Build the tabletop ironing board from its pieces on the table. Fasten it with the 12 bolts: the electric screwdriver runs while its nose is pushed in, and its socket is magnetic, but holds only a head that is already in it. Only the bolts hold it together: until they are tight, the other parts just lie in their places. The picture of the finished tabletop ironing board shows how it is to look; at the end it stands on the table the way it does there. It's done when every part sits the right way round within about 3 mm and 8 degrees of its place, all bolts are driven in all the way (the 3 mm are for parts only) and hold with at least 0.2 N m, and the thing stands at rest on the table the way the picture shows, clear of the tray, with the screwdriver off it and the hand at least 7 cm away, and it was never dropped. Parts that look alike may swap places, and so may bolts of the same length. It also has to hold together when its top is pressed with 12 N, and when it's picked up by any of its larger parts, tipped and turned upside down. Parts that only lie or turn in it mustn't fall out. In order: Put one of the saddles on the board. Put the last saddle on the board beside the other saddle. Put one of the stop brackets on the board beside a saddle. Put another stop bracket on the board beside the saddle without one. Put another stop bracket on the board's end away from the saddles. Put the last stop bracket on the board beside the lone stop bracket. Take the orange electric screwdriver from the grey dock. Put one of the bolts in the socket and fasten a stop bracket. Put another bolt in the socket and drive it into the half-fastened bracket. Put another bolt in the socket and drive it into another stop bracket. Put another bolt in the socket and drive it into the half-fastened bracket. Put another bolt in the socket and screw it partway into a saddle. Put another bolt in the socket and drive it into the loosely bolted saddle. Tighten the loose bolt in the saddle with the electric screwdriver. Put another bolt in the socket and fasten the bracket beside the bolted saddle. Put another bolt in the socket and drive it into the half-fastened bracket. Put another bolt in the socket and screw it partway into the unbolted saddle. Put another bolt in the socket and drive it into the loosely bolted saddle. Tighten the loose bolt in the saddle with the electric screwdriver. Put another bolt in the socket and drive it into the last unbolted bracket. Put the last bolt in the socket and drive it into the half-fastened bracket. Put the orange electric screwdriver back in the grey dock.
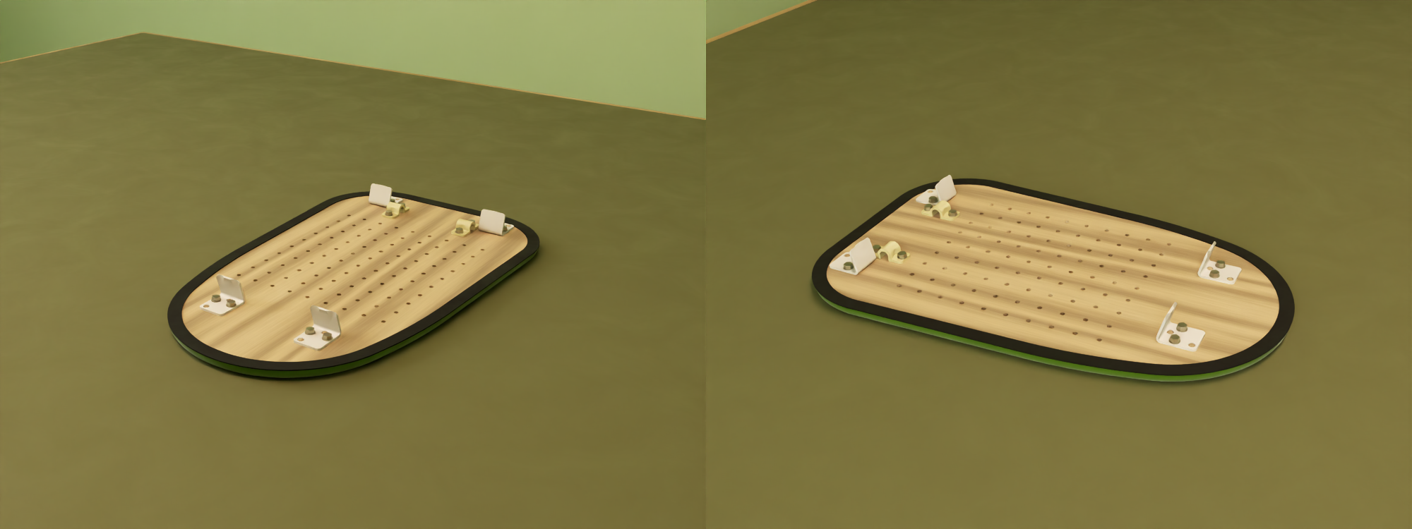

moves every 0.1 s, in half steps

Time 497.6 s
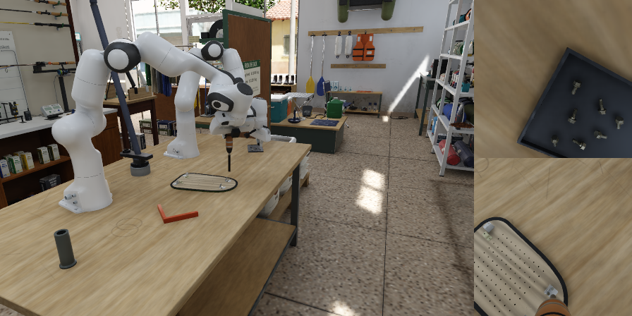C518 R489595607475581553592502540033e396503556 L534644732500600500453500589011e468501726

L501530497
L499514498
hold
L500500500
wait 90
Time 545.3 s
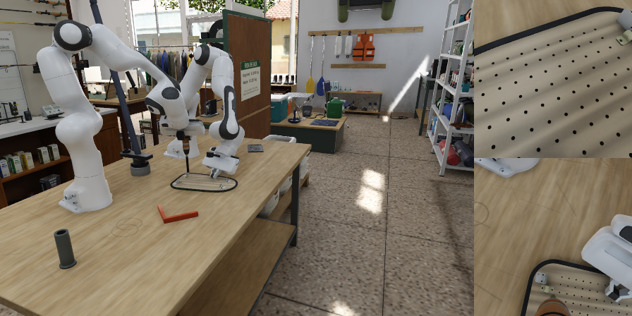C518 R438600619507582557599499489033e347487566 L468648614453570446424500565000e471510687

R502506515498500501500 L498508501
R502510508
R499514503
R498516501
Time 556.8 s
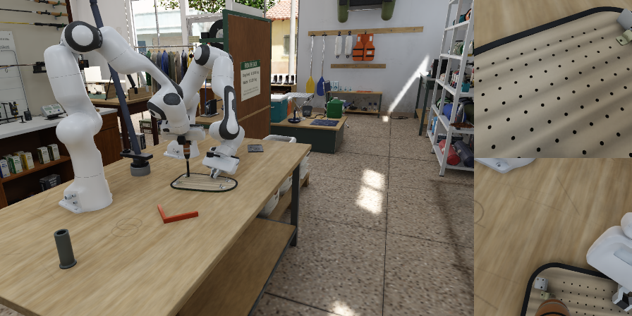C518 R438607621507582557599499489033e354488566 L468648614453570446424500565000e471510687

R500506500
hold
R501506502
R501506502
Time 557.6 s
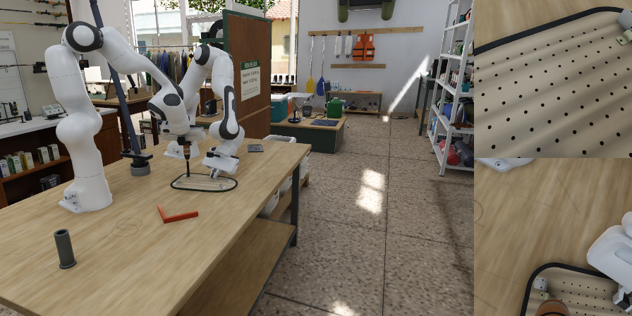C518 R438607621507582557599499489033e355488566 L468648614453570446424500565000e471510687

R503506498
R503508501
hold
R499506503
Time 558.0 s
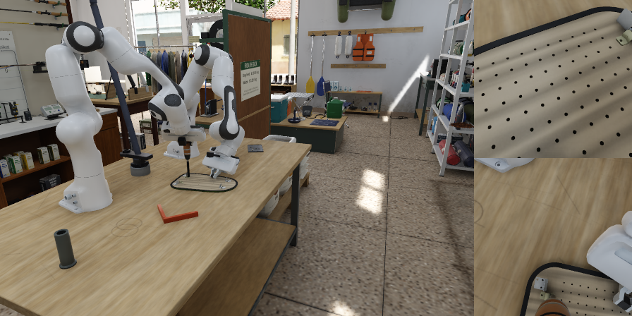C518 R438608621506582557599500489033e356488566 L468648614453570446424500565000e471510687

R497506502
R497502502
R498494501
R498484501
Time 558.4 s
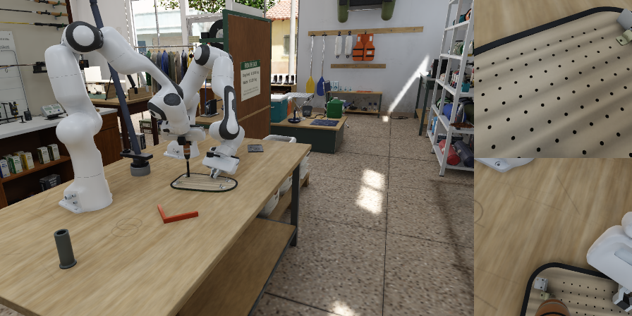C518 R438607622507582556599500489033e355488566 L468648614453570446424500565000e471510687

R498478501
R500464500
R500454496
R499452491
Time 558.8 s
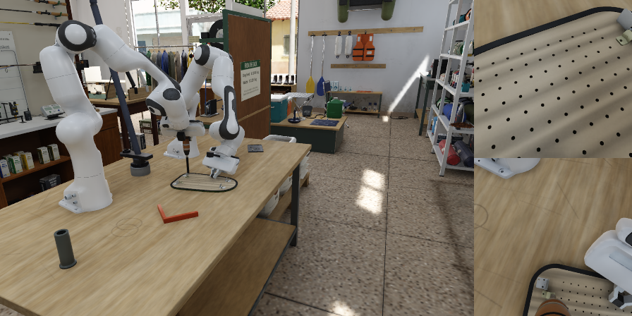C518 R438600621507582557599500488033e348487566 L468648614453570446424500565000e471510687

R499462487
R499476487
R500488493
R501496497
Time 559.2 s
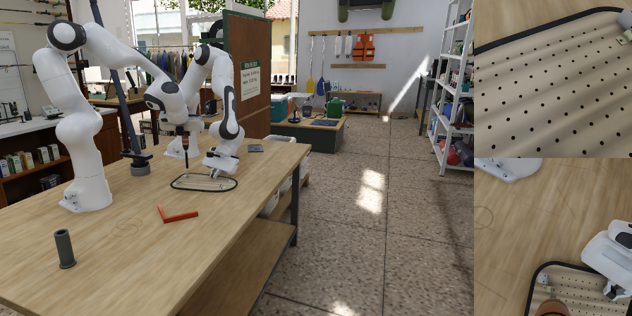C518 R437595619507582557599500489033e341487565 L468648614453570446424500565000e471510687

hold
hold
hold
hold
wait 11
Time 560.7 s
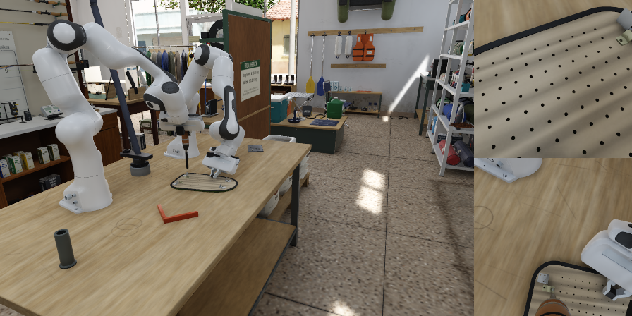C518 R438595619507582557599500489033e341487565 L468648614453570446424500565000e471510687

hold
hold
hold
hold
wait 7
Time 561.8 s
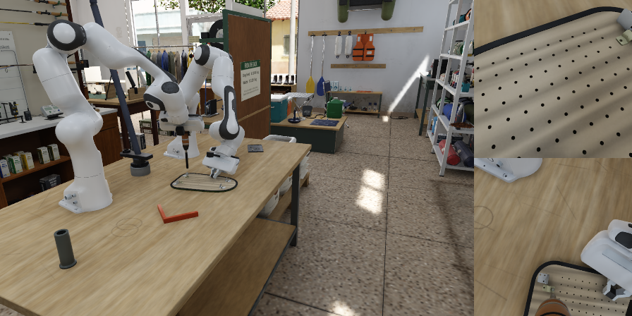C518 R438595619507582557599500489033e341487565 L468648614453570446424500565000e471510687

hold
hold
hold
hold
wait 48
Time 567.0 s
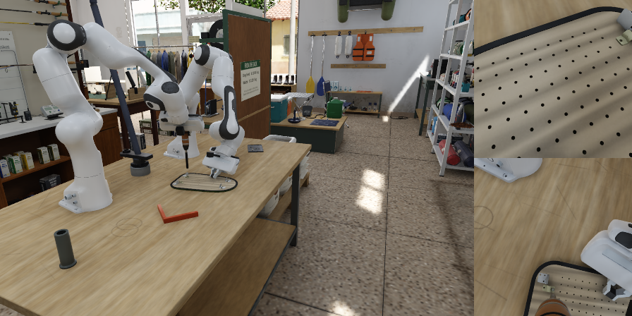C518 R437595619507582557599500489033e341487565 L468648614453570446424500565000e471510687

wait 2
L498504501
L499492503
L507474508
L521452520500502500500
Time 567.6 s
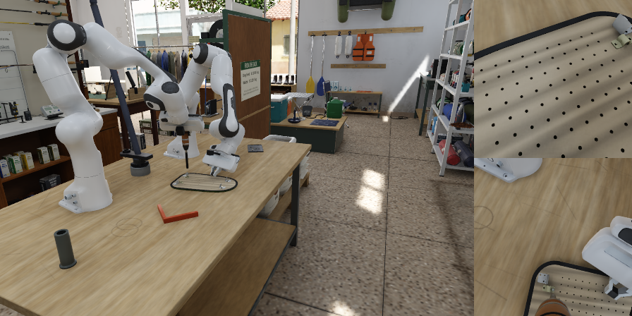C518 R438595619507582557599500489033e341487565 L469644615453570446424500565000e469508689

L542446529502510499509
L566452531504524495500
L586466529505540493500
L599478528507552492500
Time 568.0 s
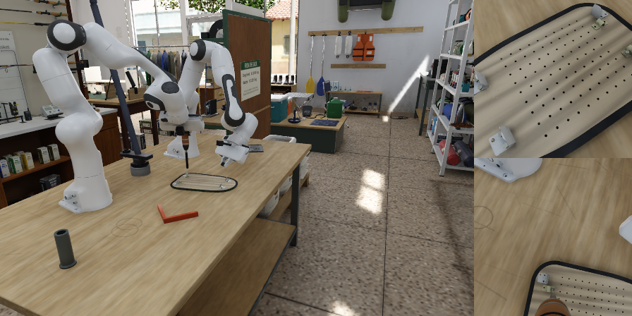C518 R438595619507582557599500489033e341487565 L484635621446573459440500580008e464503694

L603490530507558489500
L603494535508560486500
L601494539505562485500
L597494543503562485500
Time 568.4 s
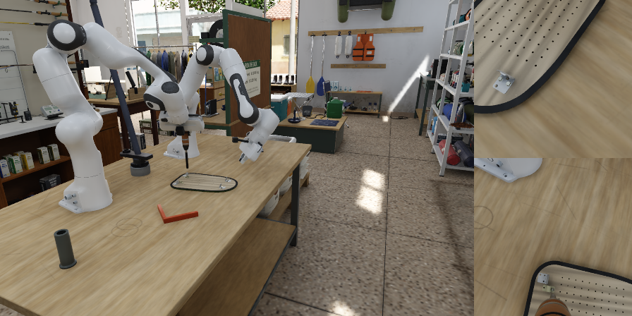C518 R438595619507582557599500489033e341487565 L503633628441579485476500597008e471508693

L593494548503560485500
L588494553500560484500
L582496559498562485500
L576498564498562485500
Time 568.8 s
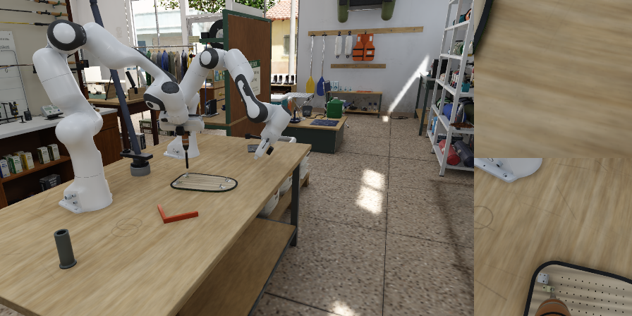C518 R438595619507582557599500489033e341487565 L524632641451586513527500596008e476512693

L569500571495562484500
L566498578492562486500
L561498585492562486500
L550500591490562487500
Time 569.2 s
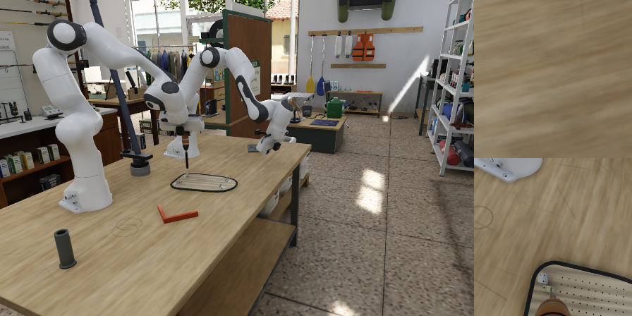C518 R438595619507582557599500489033e341487565 L538632658470591527567500574008e476511696

L543500595489562488500
L536502599487560489500
L529504601486560492500
L517504601485562495500
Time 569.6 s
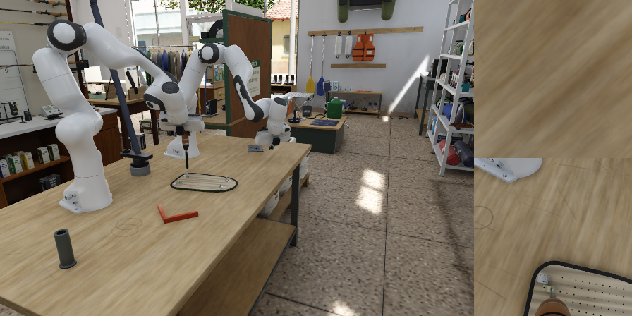C518 R438595619507582557599500489033e341487565 L546632680489595528593501536008e472505704

L506504598485560495500
L496504597484560496500
L485506599485560497500
L473508597484560500500
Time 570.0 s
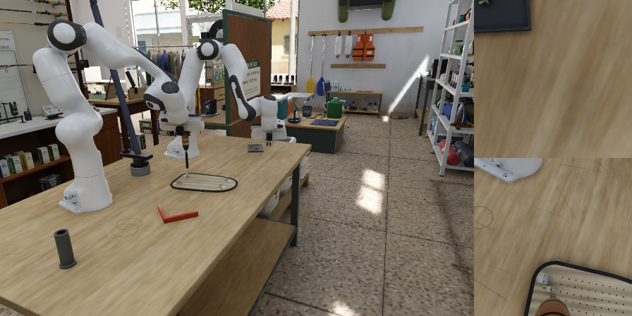C518 R438595619507582557599500489033e341487565 L544633701502598519600500490008e467500714

L460508595485558502500
L449508592486558504500
L442510587487556505500
L439514586488554507500
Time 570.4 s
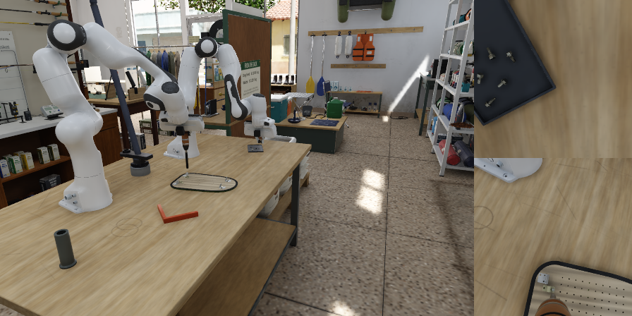C518 R438595619507582557599500489033e341487565 L533635720505600507586499449008e461496724

L441516582491552508500
L445518573492546509500
L457522557493536508500
L472534539496524505500
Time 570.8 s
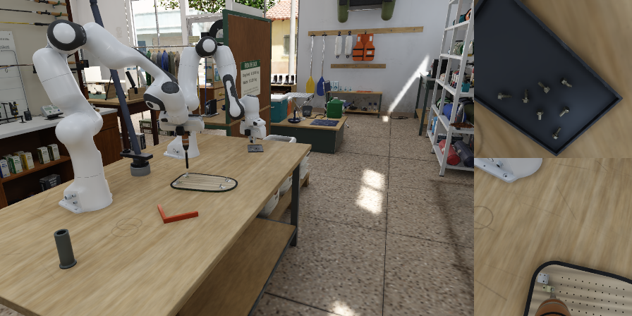C518 R438595619507582557599500489033e341487565 L522639734501600500565499424008e458496733

L484540521499512503500
L493540508
L501528502
L500516500
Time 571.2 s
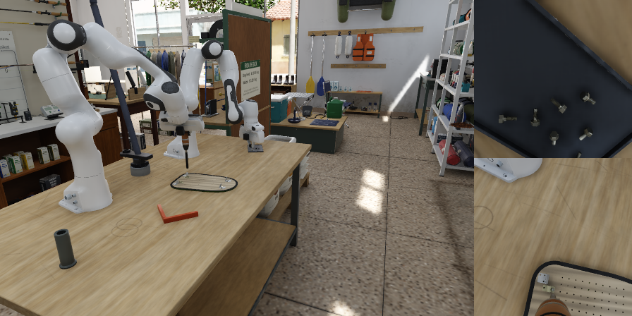C518 R437595619507582557599500489033e341487565 L521647736500600500563500422008e464500737

hold
L498500501500500500500
hold
hold
hold
L500500500
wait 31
L500504500500508500500
